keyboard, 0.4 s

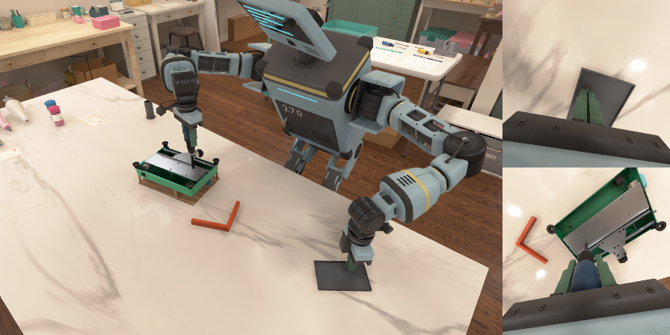R -208 623 977, -1 100 -1, -64 0 77, 34. L 295 812 601, 0 100 0, 6 0 -100, 2. Base. Camera 827, 0 60 80, 100 -1 0

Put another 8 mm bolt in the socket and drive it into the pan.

R> x34 L> x1
